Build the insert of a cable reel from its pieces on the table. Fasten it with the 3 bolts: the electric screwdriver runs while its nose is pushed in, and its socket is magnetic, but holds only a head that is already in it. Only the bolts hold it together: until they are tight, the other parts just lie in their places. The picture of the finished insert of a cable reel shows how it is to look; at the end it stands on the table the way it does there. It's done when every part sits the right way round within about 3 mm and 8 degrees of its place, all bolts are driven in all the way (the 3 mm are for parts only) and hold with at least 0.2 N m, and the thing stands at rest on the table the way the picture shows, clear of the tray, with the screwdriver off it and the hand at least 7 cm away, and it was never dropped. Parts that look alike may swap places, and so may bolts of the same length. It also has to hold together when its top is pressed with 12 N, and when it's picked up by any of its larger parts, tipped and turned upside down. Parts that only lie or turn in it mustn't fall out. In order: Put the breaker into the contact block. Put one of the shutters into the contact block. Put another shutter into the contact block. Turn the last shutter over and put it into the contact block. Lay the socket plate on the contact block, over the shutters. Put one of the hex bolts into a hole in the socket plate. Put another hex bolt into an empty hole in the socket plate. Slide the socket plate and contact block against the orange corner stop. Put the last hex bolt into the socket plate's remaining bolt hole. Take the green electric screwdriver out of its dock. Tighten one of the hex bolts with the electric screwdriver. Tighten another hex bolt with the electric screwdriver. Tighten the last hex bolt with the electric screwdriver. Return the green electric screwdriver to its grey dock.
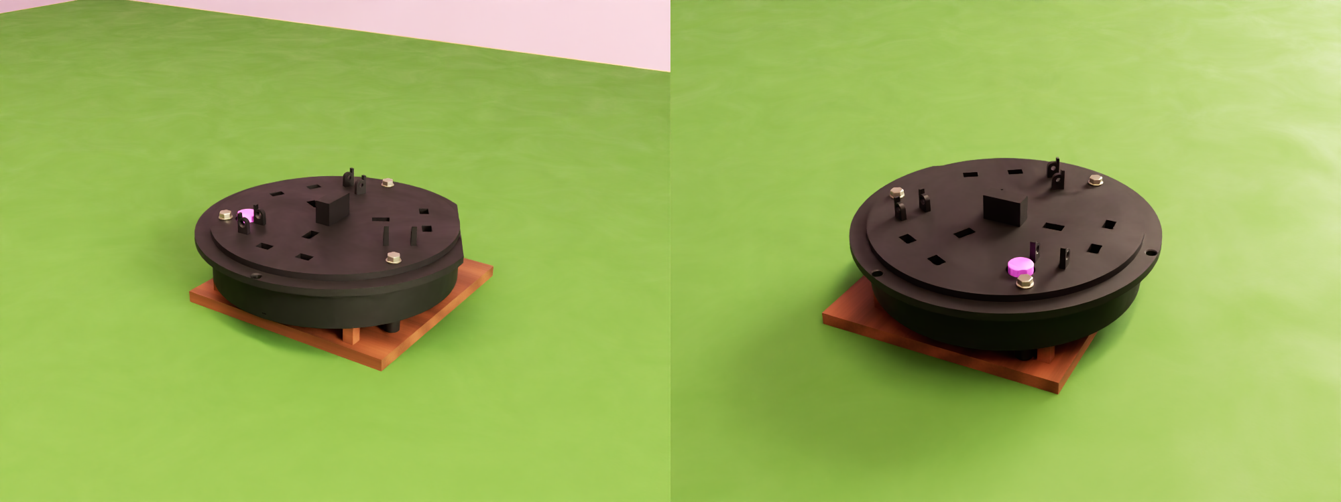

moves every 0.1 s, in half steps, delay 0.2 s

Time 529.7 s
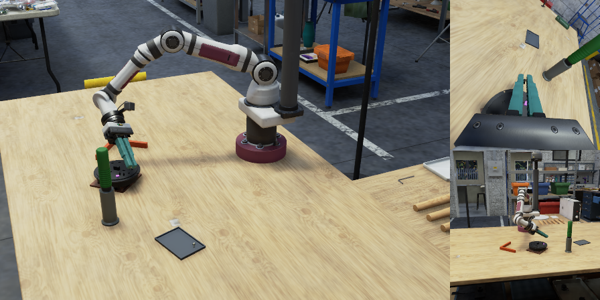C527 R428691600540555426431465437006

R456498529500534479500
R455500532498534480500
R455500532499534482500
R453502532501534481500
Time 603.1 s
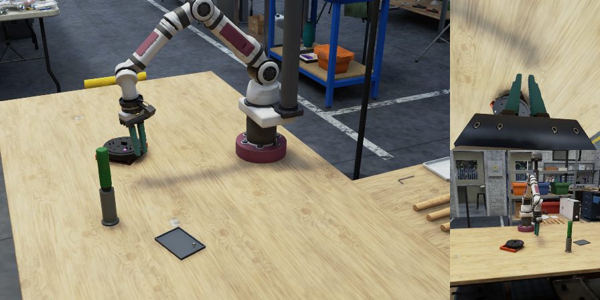C527 R432690619508600505428509431014

R523502456497460497500
R525502455497462497500
R524502454497462497500
R524502454497460497500
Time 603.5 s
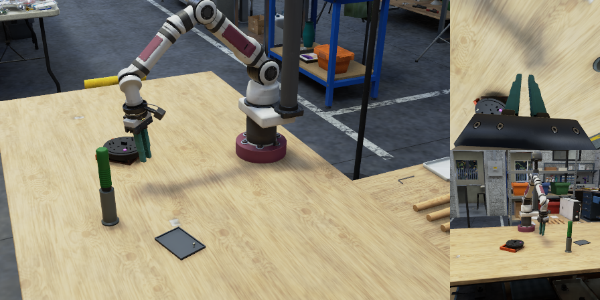C527 R437690610509599507451510413014

R524504454497460497500
R524504454497460497500
R522502454497460497500
R524500454497460497500
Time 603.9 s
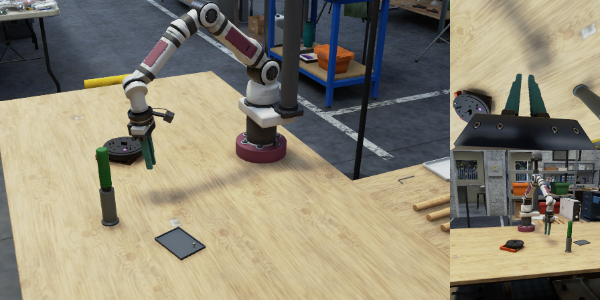C527 R442691600509599508478510403014

R524500454497460497500
R524502454497460497500
R525504451495462497500
R525504451495462497500
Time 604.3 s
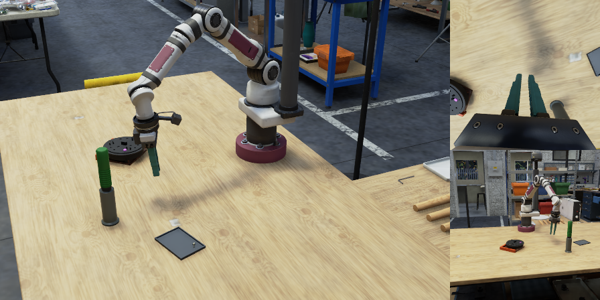C527 R447691591509599510507509401014

R525504451495460497500
R524504452495460497500
R523504450496460499500
R525506449496460499500
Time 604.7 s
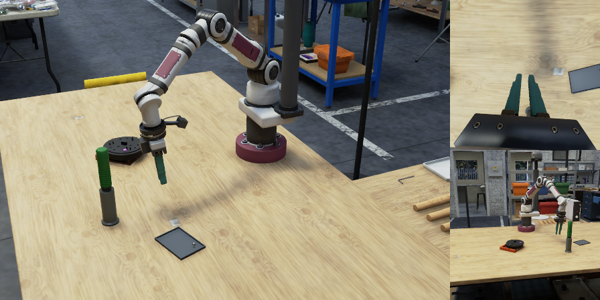C527 R452692581508599510535506407014

R527508449495460497500
R525508451495460497500
R524508452496460499500
R523508450494462500500
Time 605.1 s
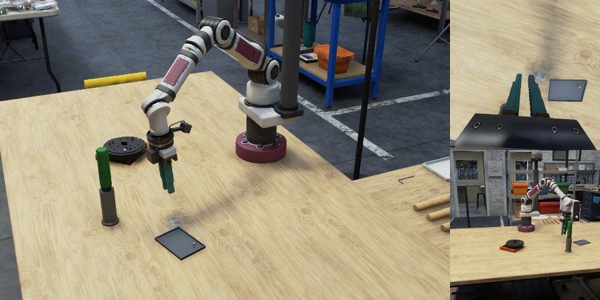C527 R458693570506599510560504420014

R525508449494462500500
R525508449494460500500
R524508447494460500500
R524510447494460500500
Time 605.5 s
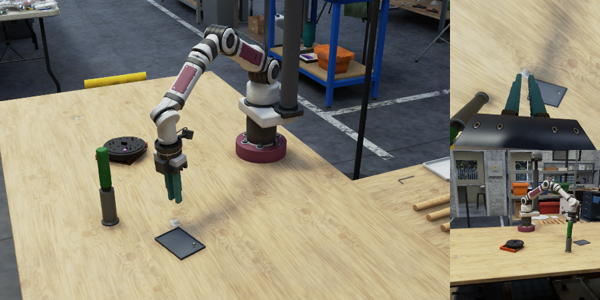C527 R463695560504600508580502441014

R526512445494460500500
R525512443494460500500
R527514442492460500500
R526514445492462500500
